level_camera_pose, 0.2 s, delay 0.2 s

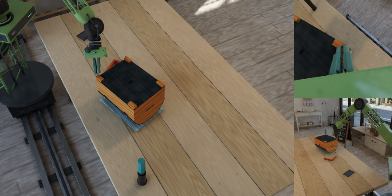R -265 1152 1106, 4 76 -65, -100 8 3, 6. Base. Camera 1368, -1 77 63, 100 1 0
R434788527504576435400508503006 B500500500

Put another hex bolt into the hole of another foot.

R434790527504576435400508503000
